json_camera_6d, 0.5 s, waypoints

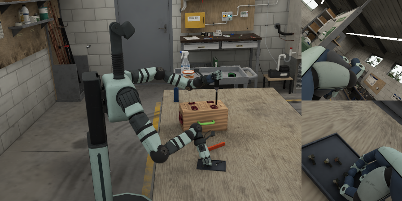R 316 343 1614, 34 89 32, -2 34 -94, 0, tips 15 34 89, 16 46 91, 6 38 53, -8 36 47. L 417 -156 1830, 10 5 -99, -94 34 -8, 0, tips 33 -53 86, 17 -30 65, 5 -27 62, -8 -25 57. Base. Camera 892, -5 -94 -34
{"right": {"position": [0.316, 0.343, 1.614], "rotation": [0.941, -0.313, -0.130, -0.016, 0.342, -0.939], "gripper": 0.000, "thumb": [0.015, 0.034, 0.089], "index": [0.016, 0.046, 0.091], "middle": [0.006, 0.038, 0.053], "ring": [-0.008, 0.036, 0.047]}, "left": {"position": [0.417, -0.156, 1.830], "rotation": [-0.336, -0.939, -0.076, -0.937, 0.341, -0.076], "gripper": 0.000, "thumb": [0.033, -0.053, 0.086], "index": [0.017, -0.030, 0.065], "middle": [0.005, -0.027, 0.062], "ring": [-0.008, -0.025, 0.057]}, "base": [0.000, 0.000, 0.000]}

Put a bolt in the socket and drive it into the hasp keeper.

{"right": {"position": [0.314, 0.337, 1.611], "rotation": [0.938, -0.323, -0.127, -0.007, 0.347, -0.938], "gripper": 0.000, "thumb": [0.016, 0.039, 0.087], "index": [0.017, 0.040, 0.088], "middle": [0.006, 0.037, 0.053], "ring": [-0.008, 0.036, 0.047]}, "left": {"position": [0.417, -0.157, 1.830], "rotation": [-0.336, -0.939, -0.081, -0.937, 0.341, -0.074], "gripper": 0.000, "thumb": [0.028, -0.063, 0.080], "index": [0.017, -0.036, 0.042], "middle": [0.005, -0.038, 0.045], "ring": [-0.007, -0.037, 0.041]}, "base": [0.000, 0.000, 0.000]}
